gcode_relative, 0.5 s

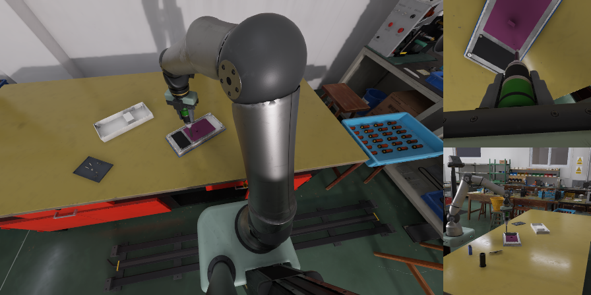R 475 212 191, -1 1 -100, -41 -91 -1, 37. Base. Camera 2 139 643, 55 -9 -83, -16 -99 0

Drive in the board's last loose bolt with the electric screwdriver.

G91 G1 X-0.8 Y0.4 Z-7.7 A0.0 B0.0 C0.0 S27.1
